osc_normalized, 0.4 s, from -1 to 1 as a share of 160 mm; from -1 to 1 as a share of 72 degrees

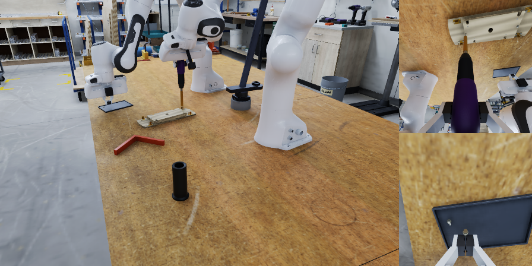R 613 -240 33, 0 0 -100, -98 -17 0, 2. L 304 -13 240, 4 -48 -88, 100 9 0, 34. Camera 692 1173 509, -33 -84 -44, -93 37 0

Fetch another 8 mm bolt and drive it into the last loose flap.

[0.000, 0.000, 0.000, 0.000, 0.000, 0.000, 1.00, -0.001, -0.002, -0.015, 0.000, 0.000, 0.000, 1.00]
